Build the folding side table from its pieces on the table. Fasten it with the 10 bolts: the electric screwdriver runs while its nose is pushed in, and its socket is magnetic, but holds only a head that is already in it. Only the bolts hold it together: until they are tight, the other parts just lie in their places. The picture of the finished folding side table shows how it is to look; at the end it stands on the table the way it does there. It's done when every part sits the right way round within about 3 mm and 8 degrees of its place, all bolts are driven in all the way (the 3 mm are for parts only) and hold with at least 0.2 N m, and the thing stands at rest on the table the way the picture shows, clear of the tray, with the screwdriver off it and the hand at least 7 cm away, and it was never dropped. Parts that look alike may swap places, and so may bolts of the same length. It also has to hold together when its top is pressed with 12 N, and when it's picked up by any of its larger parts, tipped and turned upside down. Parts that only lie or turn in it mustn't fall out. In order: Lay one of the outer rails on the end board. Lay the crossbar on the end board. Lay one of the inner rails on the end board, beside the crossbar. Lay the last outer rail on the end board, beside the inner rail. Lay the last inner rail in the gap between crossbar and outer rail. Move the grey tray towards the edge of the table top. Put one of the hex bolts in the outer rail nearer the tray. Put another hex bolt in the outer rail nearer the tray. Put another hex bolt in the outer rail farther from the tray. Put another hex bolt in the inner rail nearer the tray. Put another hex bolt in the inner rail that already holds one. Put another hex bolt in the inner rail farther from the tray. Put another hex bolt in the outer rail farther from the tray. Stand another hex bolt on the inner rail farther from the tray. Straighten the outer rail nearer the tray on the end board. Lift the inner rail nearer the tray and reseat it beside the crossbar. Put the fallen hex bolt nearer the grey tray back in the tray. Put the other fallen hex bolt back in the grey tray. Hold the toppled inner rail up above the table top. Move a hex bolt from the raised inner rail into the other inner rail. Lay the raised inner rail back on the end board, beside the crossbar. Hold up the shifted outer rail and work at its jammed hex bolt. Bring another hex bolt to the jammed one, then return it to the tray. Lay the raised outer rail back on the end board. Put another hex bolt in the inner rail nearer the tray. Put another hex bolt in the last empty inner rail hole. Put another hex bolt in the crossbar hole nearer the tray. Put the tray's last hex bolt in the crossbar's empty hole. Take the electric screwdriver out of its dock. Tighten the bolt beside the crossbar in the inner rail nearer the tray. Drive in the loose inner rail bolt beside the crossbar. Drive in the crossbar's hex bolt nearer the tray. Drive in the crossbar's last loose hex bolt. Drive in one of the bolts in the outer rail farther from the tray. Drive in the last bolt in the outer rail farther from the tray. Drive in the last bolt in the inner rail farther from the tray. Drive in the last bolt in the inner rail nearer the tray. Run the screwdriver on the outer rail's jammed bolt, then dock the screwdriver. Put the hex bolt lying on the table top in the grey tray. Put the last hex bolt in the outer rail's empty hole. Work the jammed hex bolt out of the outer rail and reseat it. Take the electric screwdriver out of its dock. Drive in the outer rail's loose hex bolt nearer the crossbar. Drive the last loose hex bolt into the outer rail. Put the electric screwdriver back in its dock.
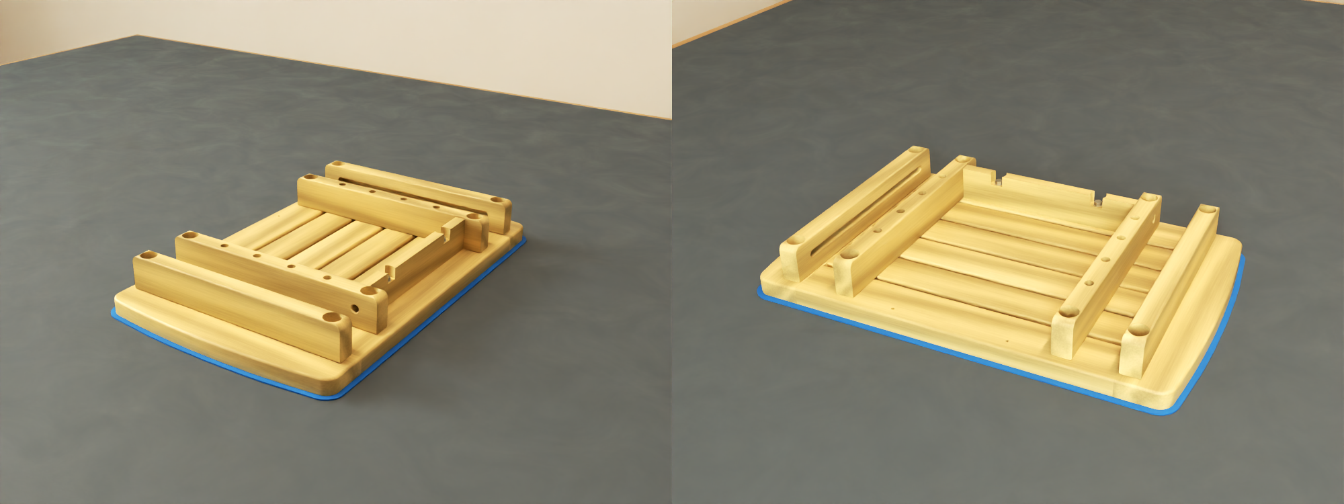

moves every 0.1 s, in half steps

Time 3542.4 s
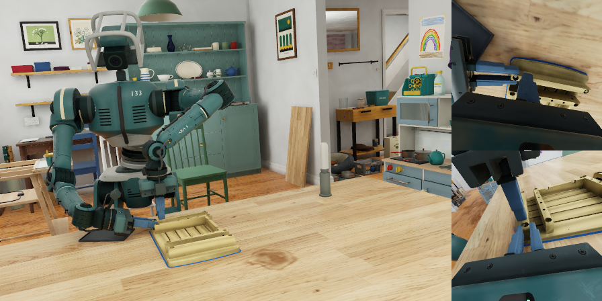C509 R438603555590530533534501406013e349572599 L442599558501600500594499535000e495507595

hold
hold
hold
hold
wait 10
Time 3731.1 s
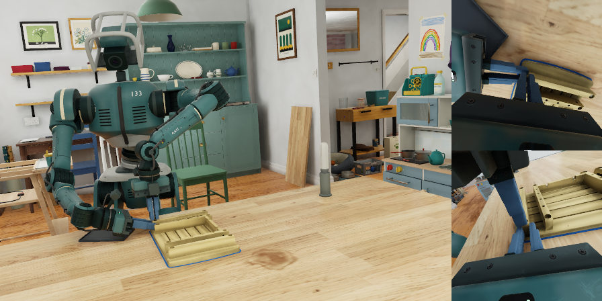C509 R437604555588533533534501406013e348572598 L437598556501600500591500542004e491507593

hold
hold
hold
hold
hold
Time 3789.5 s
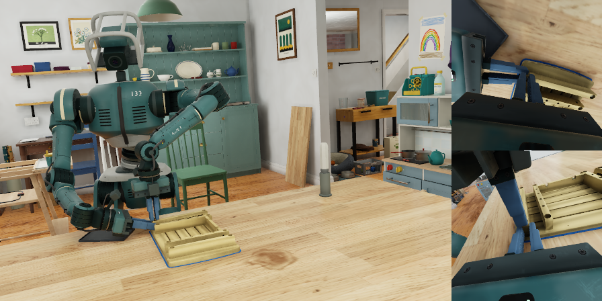C509 R437604555588533533534502406013e348572598 L437598556500600500591500542006e491508593

hold
hold
hold
hold
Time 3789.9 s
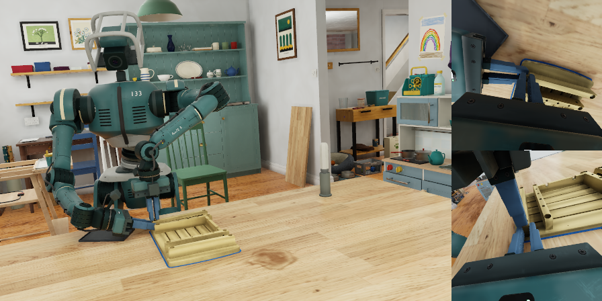C509 R437604555588533533534502406013e348572598 L437598556500600500591500542006e491508593

hold
hold
hold
hold
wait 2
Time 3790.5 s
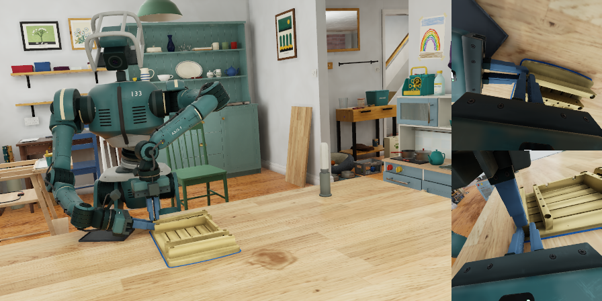C509 R437604555588533533534502406013e348572598 L437598556500600500591500542006e491508593

hold
hold
L500496500
hold
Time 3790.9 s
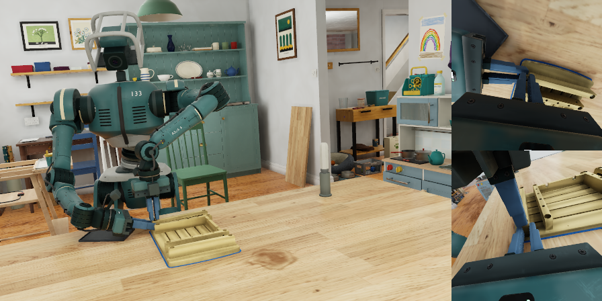C509 R437604555588533533534502406013e348572598 L437598556500600500591500542006e491508593

hold
hold
hold
hold
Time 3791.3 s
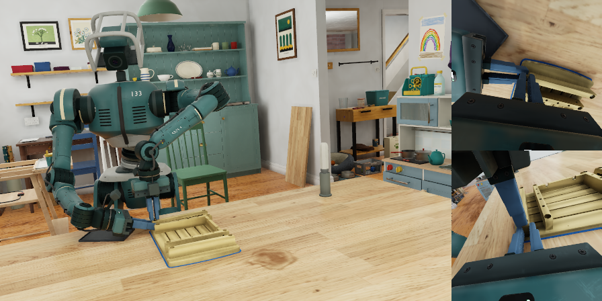C509 R437604555588533533534501406013e348572598 L437598556500600500591500542006e491508593

hold
hold
hold
hold
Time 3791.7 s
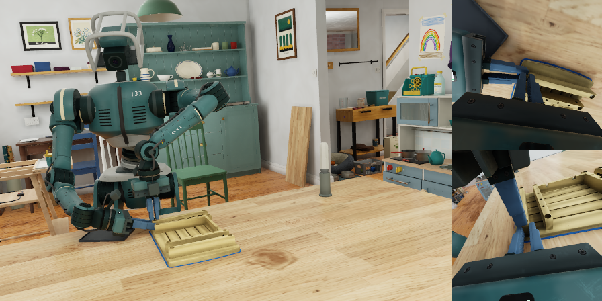C509 R437604555588533533534501406013e348572598 L437598556501600500591500542006e491508593

hold
hold
hold
hold
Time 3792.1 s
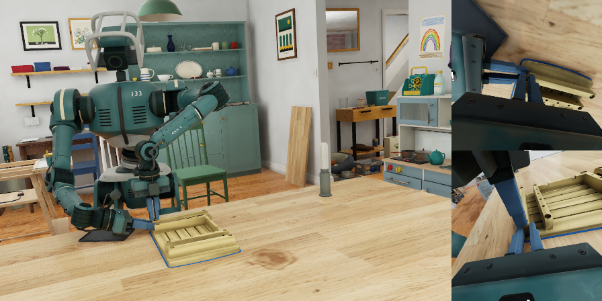C509 R437604555588533533534501406013e348572598 L437598556501600500591500542006e491508593

hold
hold
hold
hold
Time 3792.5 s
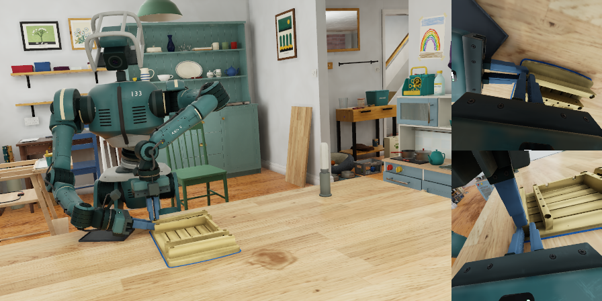C509 R437604555588533533534501406013e348572598 L437598556501600500591500542006e491508593

hold
hold
hold
hold
